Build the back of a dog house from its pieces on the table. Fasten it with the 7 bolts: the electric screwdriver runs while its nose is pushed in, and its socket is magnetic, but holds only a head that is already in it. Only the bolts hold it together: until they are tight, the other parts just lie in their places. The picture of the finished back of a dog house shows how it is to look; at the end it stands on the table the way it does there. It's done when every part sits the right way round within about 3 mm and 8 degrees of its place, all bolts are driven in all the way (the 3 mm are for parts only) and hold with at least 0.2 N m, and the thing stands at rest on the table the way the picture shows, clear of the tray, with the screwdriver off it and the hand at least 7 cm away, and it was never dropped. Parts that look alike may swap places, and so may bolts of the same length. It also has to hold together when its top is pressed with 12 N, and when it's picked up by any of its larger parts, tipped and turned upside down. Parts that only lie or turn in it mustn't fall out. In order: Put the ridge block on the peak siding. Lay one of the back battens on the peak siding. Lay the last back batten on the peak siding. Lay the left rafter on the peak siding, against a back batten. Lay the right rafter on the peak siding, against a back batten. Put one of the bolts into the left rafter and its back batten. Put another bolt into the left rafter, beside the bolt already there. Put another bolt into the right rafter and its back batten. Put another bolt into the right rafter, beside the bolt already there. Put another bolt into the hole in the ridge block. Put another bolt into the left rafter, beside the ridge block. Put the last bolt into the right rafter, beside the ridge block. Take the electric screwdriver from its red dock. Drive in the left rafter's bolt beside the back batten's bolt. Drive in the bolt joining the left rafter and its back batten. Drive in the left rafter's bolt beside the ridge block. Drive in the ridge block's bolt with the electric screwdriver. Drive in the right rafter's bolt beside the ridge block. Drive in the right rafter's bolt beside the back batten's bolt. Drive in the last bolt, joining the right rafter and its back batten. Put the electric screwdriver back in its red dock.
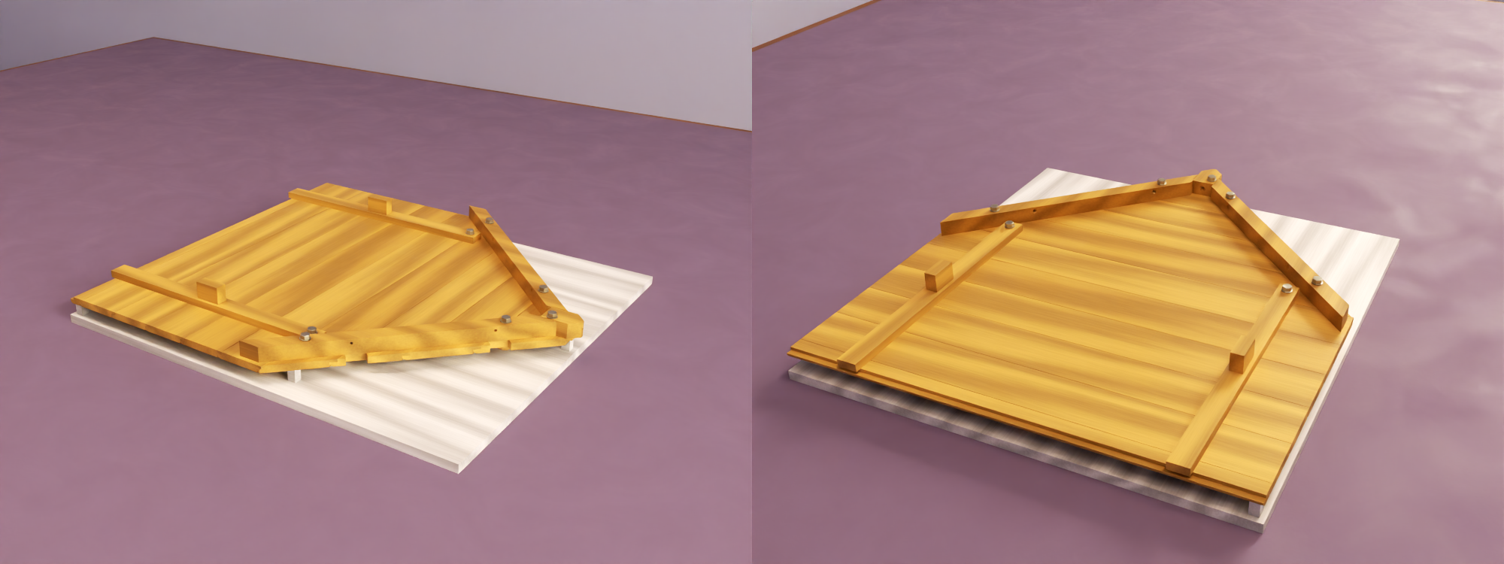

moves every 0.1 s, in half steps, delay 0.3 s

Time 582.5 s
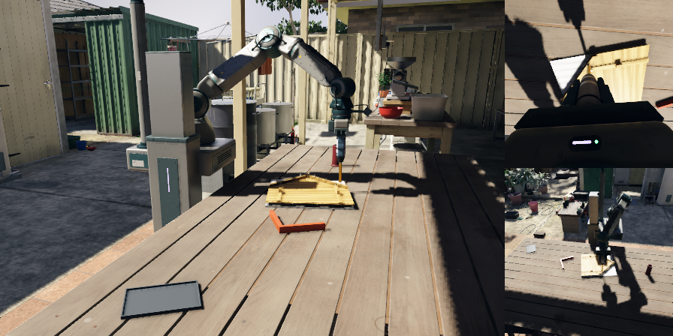C515 R574575589498600502480502402032e517479644

hold
Re492492473
hold
hold
hold
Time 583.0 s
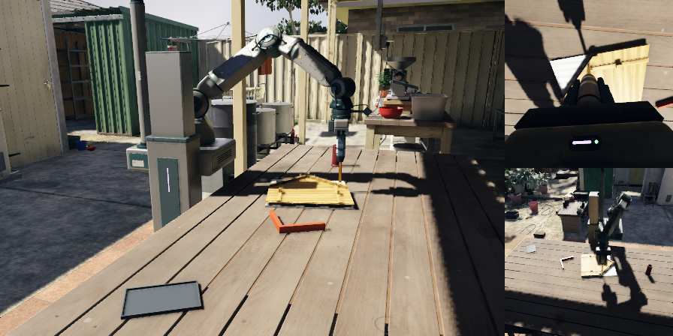C515 R574575589498600502480502402032e517479644

hold
hold
R500512502
hold
R500510502
